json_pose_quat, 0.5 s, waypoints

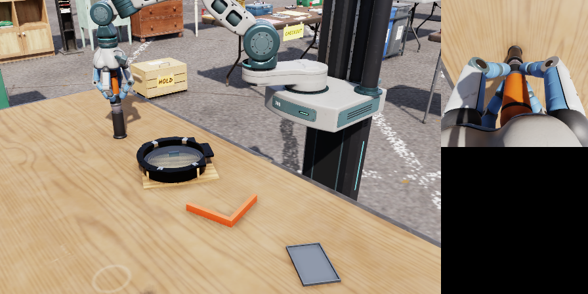R 572 -384 913, -1 1 -100, 71 -71 -1, 28, tips 0 -23 156, 25 0 156, 0 24 157, -23 0 157. Base. Camera 1115 814 1354, -57 -69 -45, -77 64 0
{"arm": {"position": [0.572, -0.384, 0.913], "rotation": [0.005, -0.924, -0.381, 0.001], "gripper": 0.028, "thumb": [0.000, -0.023, 0.156], "index": [0.025, 0.000, 0.156], "middle": [0.000, 0.024, 0.157], "ring": [-0.023, 0.000, 0.157]}, "base": [0.000, 0.000, 0.000]}

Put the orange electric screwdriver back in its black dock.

{"arm": {"position": [0.573, -0.385, 0.912], "rotation": [0.003, -0.925, -0.381, 0.001], "gripper": 0.080, "thumb": [0.000, -0.051, 0.157], "index": [0.051, 0.000, 0.157], "middle": [0.000, 0.050, 0.157], "ring": [-0.050, 0.000, 0.156]}}
